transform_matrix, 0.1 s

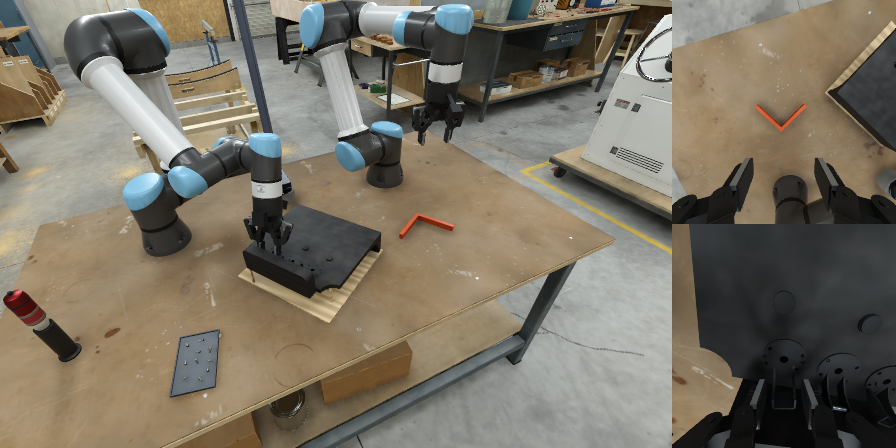R 385 -137 119, 23 -20 -95, 66 75 0, 37. L 401 358 330, -1 0 -100, -26 -97 1, 64. Camera 1076 -218 724, -72 29 -63, 41 91 -5
right matrix: -0.718 0.658 0.227 0.385 0.627 0.753 -0.200 -0.137 -0.302 -0.002 -0.953 0.119; gripper: 0.037
left matrix: 0.966 -0.260 -0.012 0.401 -0.260 -0.966 -0.004 0.358 -0.010 0.007 -1.000 0.330; gripper: 0.064

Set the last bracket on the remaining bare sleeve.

stay
